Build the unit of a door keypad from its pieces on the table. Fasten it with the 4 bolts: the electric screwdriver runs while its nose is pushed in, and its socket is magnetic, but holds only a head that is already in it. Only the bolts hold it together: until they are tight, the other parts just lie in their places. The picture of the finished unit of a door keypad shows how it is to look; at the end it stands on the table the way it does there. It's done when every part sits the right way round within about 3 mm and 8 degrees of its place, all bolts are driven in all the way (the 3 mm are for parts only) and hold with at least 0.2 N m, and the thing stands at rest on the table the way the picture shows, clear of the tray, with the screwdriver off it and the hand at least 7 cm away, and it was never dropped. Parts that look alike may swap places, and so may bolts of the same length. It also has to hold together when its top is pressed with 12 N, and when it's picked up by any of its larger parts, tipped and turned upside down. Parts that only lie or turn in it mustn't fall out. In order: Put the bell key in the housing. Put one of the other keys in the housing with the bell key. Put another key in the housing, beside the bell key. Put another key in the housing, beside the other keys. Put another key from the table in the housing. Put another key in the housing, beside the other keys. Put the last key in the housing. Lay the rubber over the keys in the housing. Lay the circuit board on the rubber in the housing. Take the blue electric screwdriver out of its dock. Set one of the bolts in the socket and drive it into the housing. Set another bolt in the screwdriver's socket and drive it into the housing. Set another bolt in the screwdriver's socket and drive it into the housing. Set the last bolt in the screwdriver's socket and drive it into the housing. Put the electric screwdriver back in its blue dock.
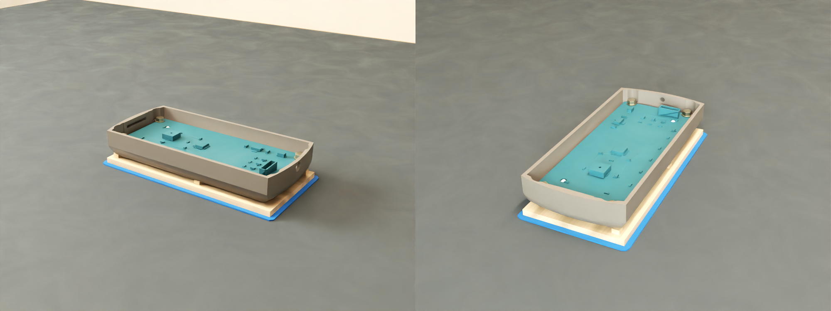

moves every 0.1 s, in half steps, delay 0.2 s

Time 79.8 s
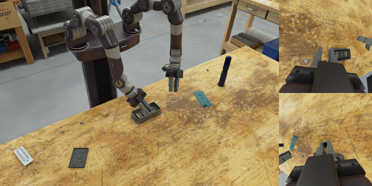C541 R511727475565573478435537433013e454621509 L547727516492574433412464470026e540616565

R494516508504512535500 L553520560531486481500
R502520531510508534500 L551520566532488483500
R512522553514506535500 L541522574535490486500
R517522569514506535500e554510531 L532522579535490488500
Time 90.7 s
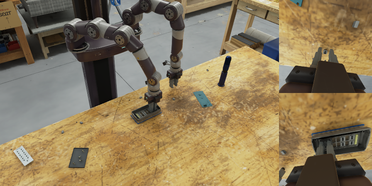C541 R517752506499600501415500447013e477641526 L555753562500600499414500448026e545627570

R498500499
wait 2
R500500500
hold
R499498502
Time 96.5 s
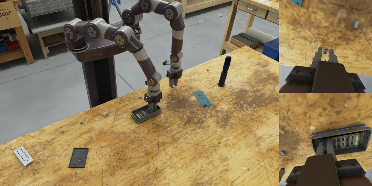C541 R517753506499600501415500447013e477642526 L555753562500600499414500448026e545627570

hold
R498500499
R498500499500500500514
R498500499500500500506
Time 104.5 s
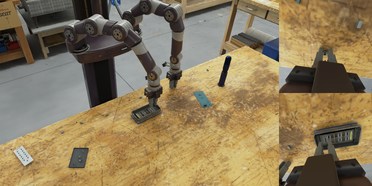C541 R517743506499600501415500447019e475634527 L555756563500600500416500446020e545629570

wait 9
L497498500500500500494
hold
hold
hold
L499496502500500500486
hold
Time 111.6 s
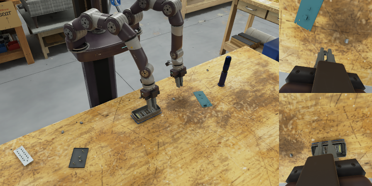C541 R515733487517596479418502443019e469624523 L565744550518597483414507449013e542621570

R488472435482492470540 L470472422466514510500
R493474451484492471540 L457472430468516514500
R500476466485490470540 L449472437470518515500
R507478483491488469533 L444472445470518518500
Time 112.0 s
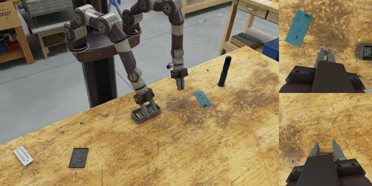C541 R513728472540586469423513437058e460621518 L562738533513591460410494457013e542618567

R512480501496484468500 L438474453472518522500
R510482520501480471500 L435474461475520521500
R508482530506478475500 L433474467476522523500
R505480538512476477500 L428476473478522524500
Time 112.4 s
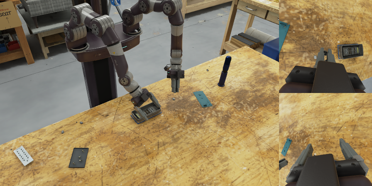C541 R515724470561573470434526429092e454623514 L550732521495581442408474472013e541618566

R499482543514472480500 L428476478480522525500
R494484550514470483500 L430474482481524523500
R490486552516470484500 L429476486481524523500
R484488553518470486500 L430478492483524524500
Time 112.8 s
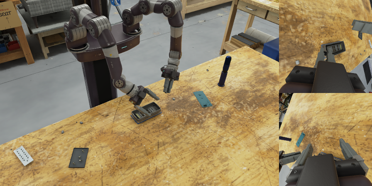C541 R516720477575565485451539422092e450622511 L537728516476571433410459489013e541619564

R481488550518470486500 L432478495484526526500
R478488548518472486500 L436480501484526526500
R475488549516470484500 L439480503483524524500
R474488543514472483500 L444480506483524524500
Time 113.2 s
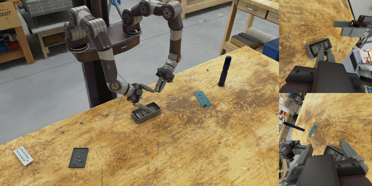C541 R513717488583555512476554419092e447623507 L521723513450554432420442513013e541623562

R472488539516472482500 L447480506483524524500
R470488535517474480500 L453482503483522524500
R467490528516476477500 L461482499481520523500
R466488520516480474500 L469484495480520525500
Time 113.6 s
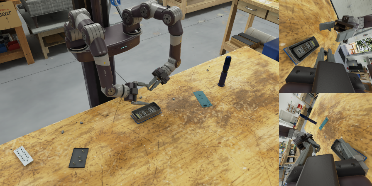C541 R508714497584541534499565424092e444627502 L510718514431535437435432534013e542629559

R466488513515484472500 L475486494479518526500
R470488503517488470500 L480488498480514525500
R475490497515492469500 L480490498480510525500
R490492500511496474500 L471492489486504517500
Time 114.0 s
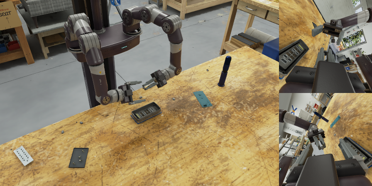C541 R502712501585523548519570432092e440635497 L504716513419516444451428550013e542639556

R510496510510500480500 L458496480
R528498520 L453496476499500502500
R539498525501500496500 L456496476
R539498525 L462498478
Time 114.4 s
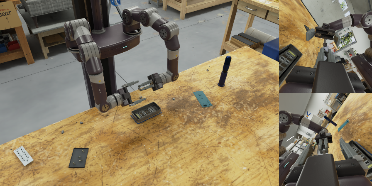C541 R501711502585501552536571440092e438646494 L496714509415500447463429559013e538647552

R532498521 L467500481
R521498512 L477500488
hold
R499498502
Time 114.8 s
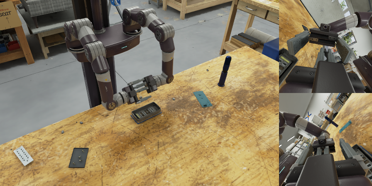C541 R508711506585500553537571440092e444647497 L489714505415500447463429560013e531647547

hold
hold
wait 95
R491498499 L505498506
R472498485 L524498517
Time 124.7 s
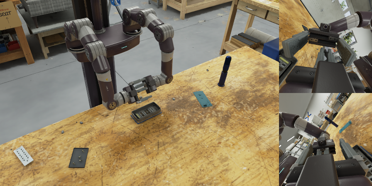C541 R509710506585500552537571440092e445646498 L488714504415500447463429560013e531647546

R449498471 L540498526500500497500
R429496459 L548500529496502492500
R415494454 L540502526492502484500
R413498450 L521504512489504475500
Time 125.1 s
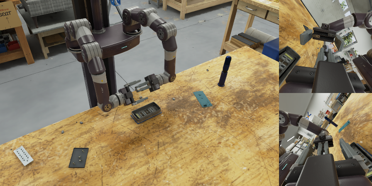C541 R501710502585500552537571440092e441646495 L494714508415501447462430560013e535647549

R424502455 L500504500489504467500
R443500466 L491504496486504465500
R462498480 L492504494486504465500
R485498494500500500500 L495504494486502465500
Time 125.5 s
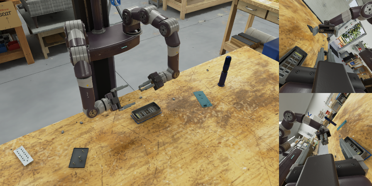C541 R486710492585500552537571440092e427648490 L498715510415511448453441565013e538642552

R497498500 L496504492486502465500
L498506489486502465500
L500506486486502465500
L502506484486502465500
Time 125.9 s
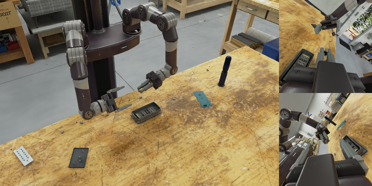C541 R481710490585500552537571440092e424648488 L497717508420529447440466572013e534634551

L506504482484500467500
L510504480484500467500
L512506479486500465500
L515506479486502465500
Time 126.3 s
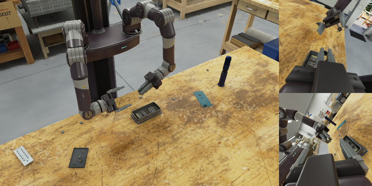C541 R481710489585500552537571440092e424648488 L498719504429542444435490575013e530628551

L517506480486502465500
L521506478486502465500
L521506481487502463500
L522504479487502463500
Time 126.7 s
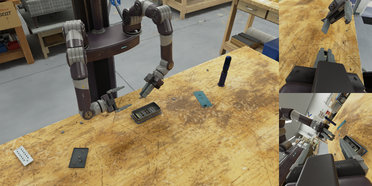C541 R481710489585500552537571440092e424648488 L501720499440553440437515576013e527624550

L521506481488502465500
L524506480488502465500
L524506480488504465500
L526504481491504464500
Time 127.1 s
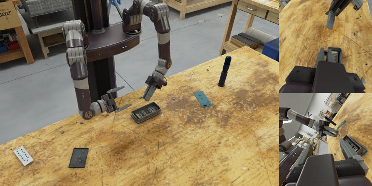C541 R481710489585500552537571440092e424648488 L506722494452560436445536575013e523621550

L526504484492504463500
L525506486495506462500
L527506487497506463500
L528508488497506463500
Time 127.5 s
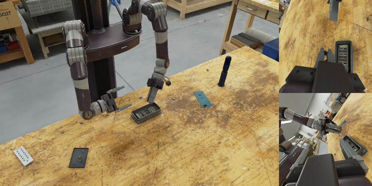C541 R481710489585500552537571440092e424648488 L512724490469567433462556574013e520619549

L530508489497508463500
L531508491500508463500
L531506495504508464500
L531506498507510463500
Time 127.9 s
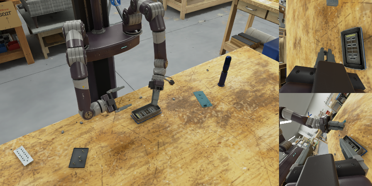C541 R481710489585500552537571440092e424648488 L518726487484573433483565574013e517619549

L530506499508512464500
L525510503512512467500
L521508505515514469500
L515508506518516471500
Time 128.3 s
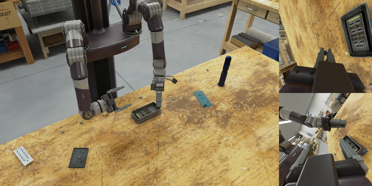C541 R481710489585500552537571440092e424648488 L524728486499578438506562578013e514619549

L511508508520516475500
L502510511524518477500
L493510513524522480500
L485510511523524485500
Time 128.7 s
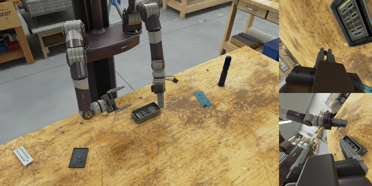C541 R481710489585500552537571440092e424648488 L527730487508586449527547584013e511620549

L476512510524524487500
L469512509525524489500
L462514512525526489500
L460516515526526491500
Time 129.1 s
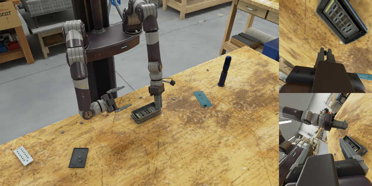C541 R481710489585500552537571440092e424648488 L524733488511592463547528584013e508619544

L457514516525528493500
L454514516524528497500
L455514515523528502500
L455514515523530506500
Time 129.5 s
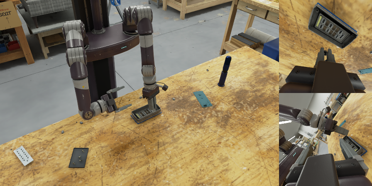C541 R481710489585500552537571440092e424648488 L515736491511597479564509576013e502620538

L459514512520530510500
L463516513519530511500
L471520513515526510500
L483526510507514507500
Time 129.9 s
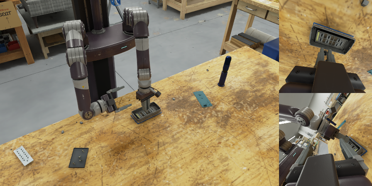C541 R481710489585500552537571440092e424648488 L506740494504600494579500561013e498624536

L493528507
L498514503500502500500
hold
hold
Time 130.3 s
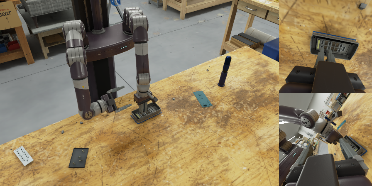C541 R481710489585500552537571440092e424648488 L502746495499600500584501554013e497630534

hold
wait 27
L499504504
L499520504
L498530506
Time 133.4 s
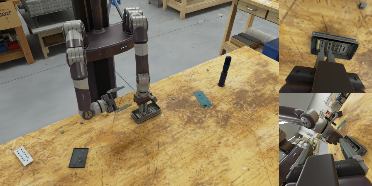C541 R481710489585500552537571440092e424648488 L502746495500600500585500553013e497630534

L499524504
L499512502
L499508502
L499506502
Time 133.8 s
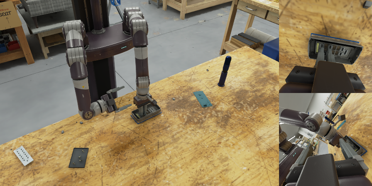C541 R481710489585500552537571440092e424648488 L502751496500600500585500553013e497634533

hold
hold
hold
hold
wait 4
